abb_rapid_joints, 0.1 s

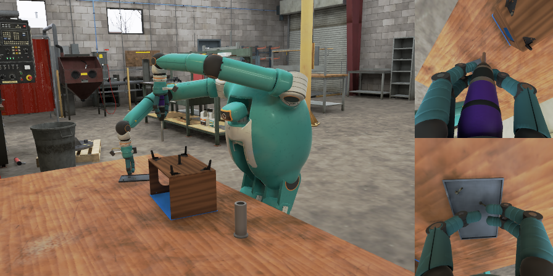R joints 76 60 -93 67 -80 66 -45, 504 -387 784, -9 -1 -100, -42 -91 5, 7, tips 0 -13 129, 12 11 130, -12 11 130. L joints 121 3 -76 52 -71 91 115, 407 -204 1090, 1 -4 -100, 77 64 -2, 21, tips 0 19 144, 12 -20 146, -12 -17 146. Torso joints 485. Base. Camera 1099 1338 1319, -51 -84 -20, -85 52 -3
T_ROB_R: MoveAbsJ [75.8,60.5,-92.9,67.2,-79.7,66.1,-45.3], vmax, fine, tool0;
T_ROB_R: g_MoveTo 6.7;
T_ROB_R: Set_thumb [0.0,-12.7,129.2];
T_ROB_R: Set_index [11.5,11.0,130.3];
T_ROB_R: Set_middle [-11.5,11.3,130.5];
T_ROB_L: MoveAbsJ [120.8,3.3,-75.8,52.1,-71.4,90.9,114.7], vmax, fine, tool0;
T_ROB_L: g_MoveTo 20.6;
T_ROB_L: Set_thumb [0.0,19.3,144.3];
T_ROB_L: Set_index [11.5,-19.5,146.1];
T_ROB_L: Set_middle [-11.5,-17.1,145.6];
Set_torso [484.8];
Set_base [0.0,0.0,0.0];

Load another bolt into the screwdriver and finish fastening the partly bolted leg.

T_ROB_R: MoveAbsJ [75.6,60.3,-92.9,67.0,-79.8,65.9,-45.3], vmax, fine, tool0;
T_ROB_R: g_MoveTo 7.1;
T_ROB_R: Set_thumb [0.0,-12.3,128.9];
T_ROB_R: Set_index [11.5,11.2,130.5];
T_ROB_R: Set_middle [-11.5,11.5,130.6];
T_ROB_L: MoveAbsJ [120.8,3.3,-75.8,52.1,-71.4,91.0,114.7], vmax, fine, tool0;
T_ROB_L: g_MoveTo 5.5;
T_ROB_L: Set_thumb [0.0,-10.0,128.9];
T_ROB_L: Set_index [11.5,5.6,135.9];
T_ROB_L: Set_middle [-11.5,2.5,137.0];
Set_base [-0.1,0.1,0.0];
